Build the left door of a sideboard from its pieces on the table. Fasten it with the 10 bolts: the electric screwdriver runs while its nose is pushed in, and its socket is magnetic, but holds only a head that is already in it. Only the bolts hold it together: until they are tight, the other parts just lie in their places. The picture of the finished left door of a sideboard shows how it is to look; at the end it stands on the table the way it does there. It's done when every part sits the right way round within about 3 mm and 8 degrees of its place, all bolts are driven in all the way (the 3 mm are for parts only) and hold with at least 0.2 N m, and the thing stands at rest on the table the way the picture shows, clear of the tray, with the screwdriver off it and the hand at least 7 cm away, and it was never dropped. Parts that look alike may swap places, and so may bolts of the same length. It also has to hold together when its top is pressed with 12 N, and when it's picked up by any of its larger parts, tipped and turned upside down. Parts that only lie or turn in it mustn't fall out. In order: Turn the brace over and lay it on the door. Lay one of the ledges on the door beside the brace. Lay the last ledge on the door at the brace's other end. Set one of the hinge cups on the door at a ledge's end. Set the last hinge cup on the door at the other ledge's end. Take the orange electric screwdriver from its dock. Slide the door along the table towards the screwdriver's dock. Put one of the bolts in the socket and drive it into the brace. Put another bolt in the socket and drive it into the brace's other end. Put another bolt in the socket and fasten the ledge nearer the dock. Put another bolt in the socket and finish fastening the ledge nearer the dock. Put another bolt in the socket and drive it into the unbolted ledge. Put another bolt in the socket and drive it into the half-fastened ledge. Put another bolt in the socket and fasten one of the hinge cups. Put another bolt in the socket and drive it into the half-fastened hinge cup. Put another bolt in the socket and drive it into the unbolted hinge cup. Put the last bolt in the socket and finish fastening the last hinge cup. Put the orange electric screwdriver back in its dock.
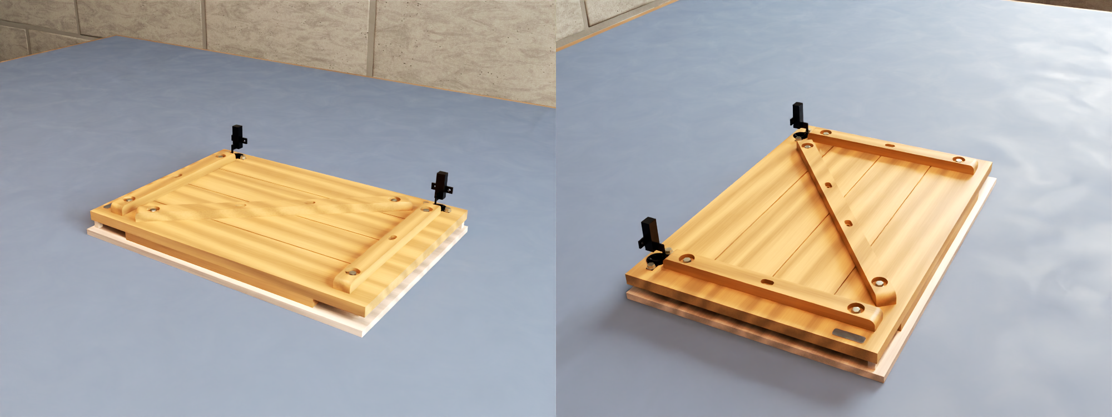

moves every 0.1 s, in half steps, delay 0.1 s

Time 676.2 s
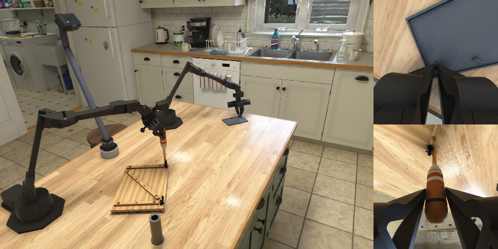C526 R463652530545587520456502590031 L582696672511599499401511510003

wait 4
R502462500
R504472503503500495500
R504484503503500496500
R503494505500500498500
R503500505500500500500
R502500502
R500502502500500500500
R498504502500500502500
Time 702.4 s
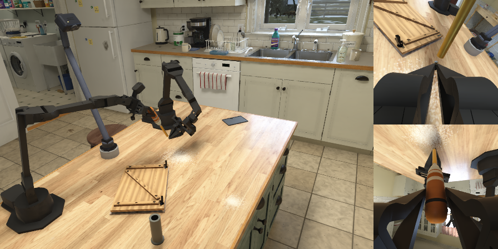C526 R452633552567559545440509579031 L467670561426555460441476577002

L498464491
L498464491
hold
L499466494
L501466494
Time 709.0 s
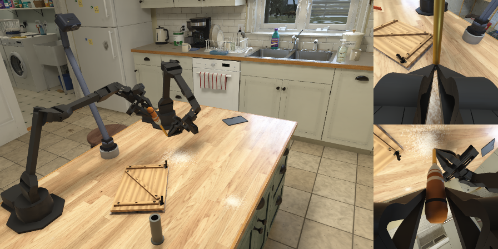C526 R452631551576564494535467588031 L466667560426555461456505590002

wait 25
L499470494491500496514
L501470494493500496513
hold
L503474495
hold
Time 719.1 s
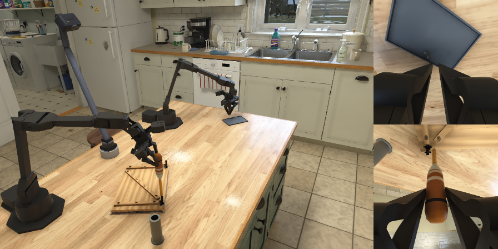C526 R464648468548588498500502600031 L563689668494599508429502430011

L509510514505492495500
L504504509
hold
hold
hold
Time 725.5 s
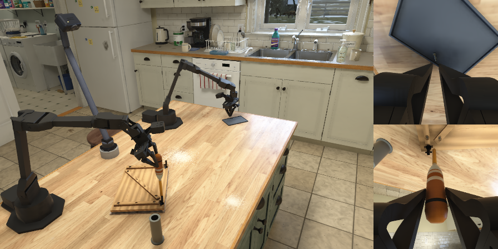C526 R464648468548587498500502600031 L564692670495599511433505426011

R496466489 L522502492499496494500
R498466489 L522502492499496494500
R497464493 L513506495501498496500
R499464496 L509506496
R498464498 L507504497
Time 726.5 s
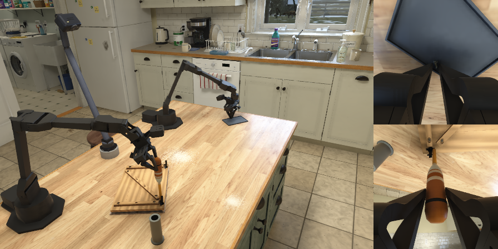C526 R463651466548587498500502600031 L566696669496599511435506424006

R500466498 L501502496500500500497
R500468498
R500468498
R500470498 L500504498
R500470498
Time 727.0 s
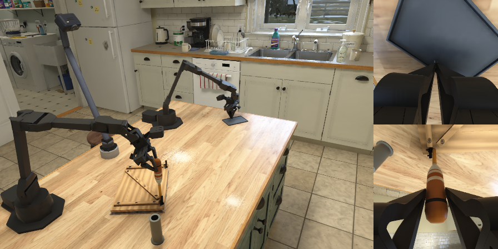C526 R463652466549587498500502600031 L566696669496599511435506424002

hold
R502468498
R502480500501500494500 L508484500501500496500
hold
hold
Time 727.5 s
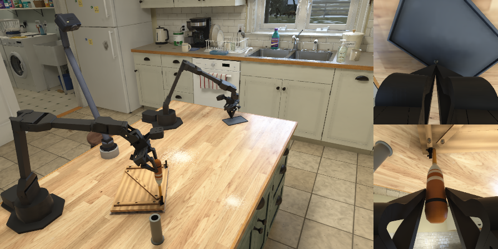C526 R463653466549587498500502600031 L566696669496599512435506425000

hold
hold
hold
hold
hold
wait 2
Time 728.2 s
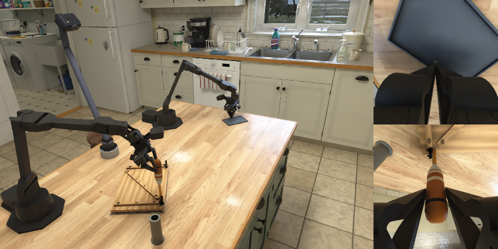C526 R463653466549587498500502600031 L566695669496599512435506425000

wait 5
L508486500
hold
hold
hold
R504482501499500496500 L508484500499500494512
R504490501498500498500 L513474497500500492500
R504500503498500500500 L517468495500502490500
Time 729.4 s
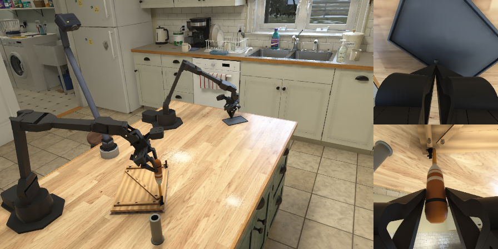C526 R463653466549587498500502600031 L566695669496599512435506425001

R504504503500498502500 L517466495
R502510502 L517460495500500490500
R502510502501500504500 L515442497498498489500
R500512502 L510428500498496489497
L508422502498490489507
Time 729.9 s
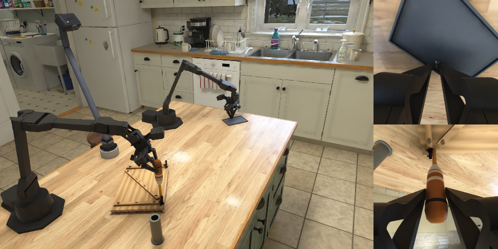C526 R463653466548587498499503600031 L566694669496599511435506424012

R500510502 L505434503498486489500
L505458505
L503480505498492491500
L499500504498496498500
L495512505500498502500
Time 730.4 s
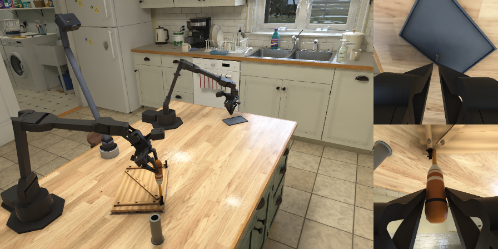C526 R463654466548588498499503600031 L565689669497599510440506420009

R498510502 L495510503
hold
L500502502
R498508500
hold
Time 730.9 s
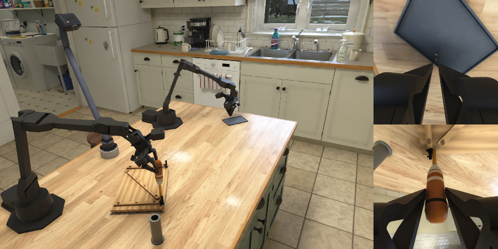C526 R464654466548588498499503600031 L564691669495599510440505420009

R498508502
hold
hold
hold
R500510502
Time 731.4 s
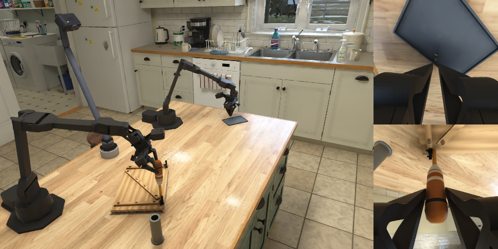C526 R464654466548588498500503600031 L564691669495599510440505420009

hold
R500502502500500502500
R502480500501500496500
R504464499500500492500
R504462499
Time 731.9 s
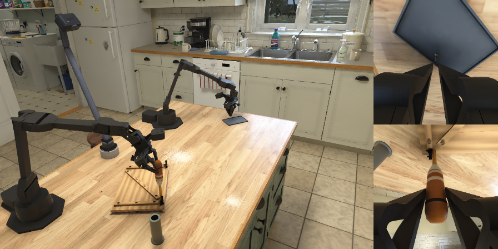C526 R464654466548588498499503600031 L564691669495599510440505420009

hold
hold
hold
hold
hold
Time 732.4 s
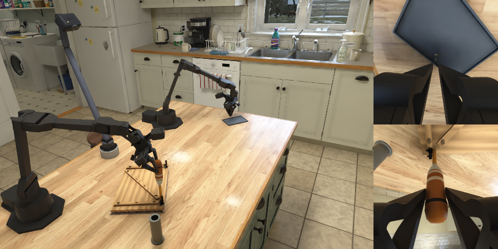C526 R464653466548588498499503600031 L564691669495599510440505420009

R504466499
hold
hold
hold
hold
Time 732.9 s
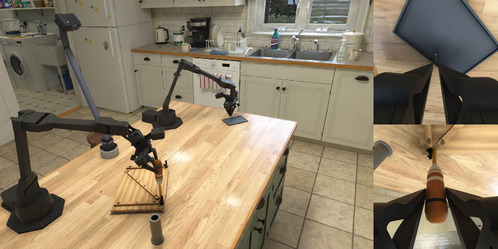C526 R464653466548588498499503600031 L564691669495599510440505420009

hold
hold
hold
hold
hold
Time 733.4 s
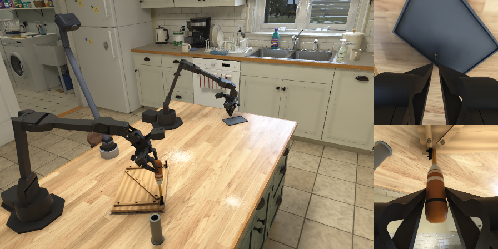C526 R464653466548588498499503600031 L564692669495599510440505420009

hold
hold
R504476499499500494500 L508496502500506498500
R506496501500500500500 L516500499501518496500
R504510501499500504500 L519506498501528496500
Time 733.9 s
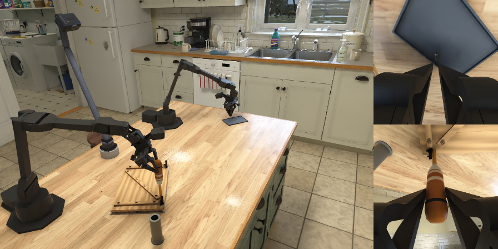C526 R464653466548588498499503600031 L564692669495599510439505421009

R502518502499500506500 L517512495500532498500
R498520502 L511512494500526498500
L509510496
L507508497
L505506497
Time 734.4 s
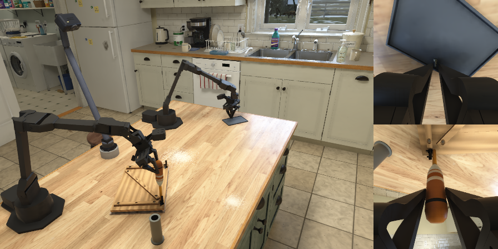C526 R464654466547588498499503600031 L566695669496599511426505432009

L504506499
L504506499
L504508499500502498497
hold
R496516501
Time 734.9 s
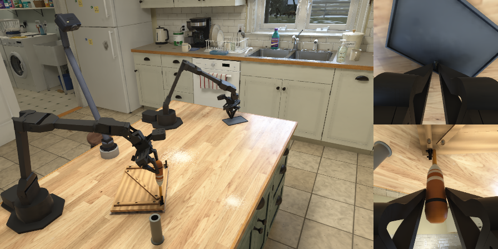C526 R464654466547588498499503600031 L566696669498599511426506433004

L499508496500500502497
hold
hold
L497508495500500502500
hold
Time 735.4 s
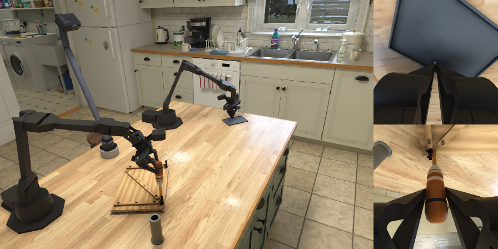C526 R464655466547588498499503600031 L567696669498599512426506433002

R498516502 L497508495500500502507
hold
hold
hold
R498514502501500506500
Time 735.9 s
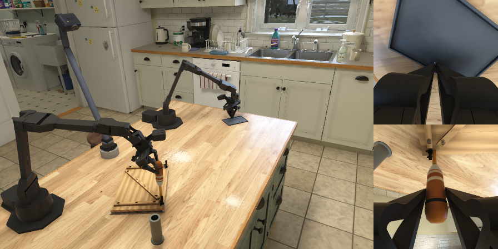C526 R464655466547588498499503600031 L567696669498599512426506433003

R498514500501502504500
hold
R498514500
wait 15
R498508500 L497504495
R498486498503500496500 L503490495495500497500
R496462497502498488500 L508478491491500492500
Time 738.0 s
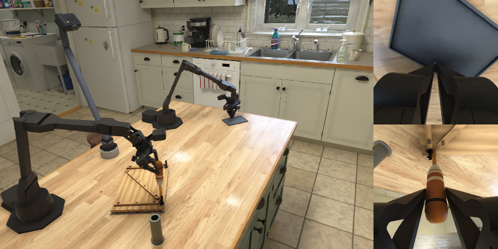C526 R464655466547588498498503600031 L567696669498599511426506433003

R499450494503498486500 L509474487484500491500
R501450494501498486500 L510474482482500490500
R502448498 L510472482482500490507
R503448505500498488500 L511474486485500493514
R502446498 L506484491491500494506
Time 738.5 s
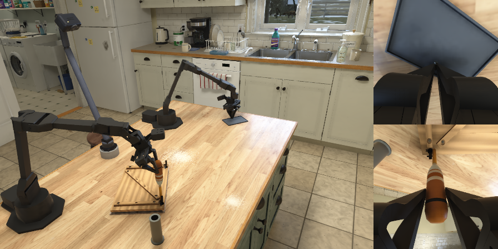C526 R464654466548588499497503600031 L567696667499600501426500433012

R503446495500500488500 L504496499496500497500
R502444498 L504500501498498498497
R503444505501500486500 L504502501
R504440503 L502504500498500500497
R502438500501500486500 L502502502500500500497
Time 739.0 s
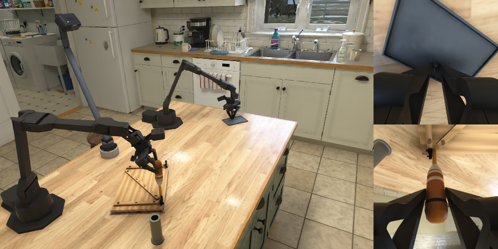C526 R463654466548588499497503600031 L567697666500600499426499433012

R502434498 L502502502
R502432498501502486500 L504504501
L504504503500500498497
R504432501
hold
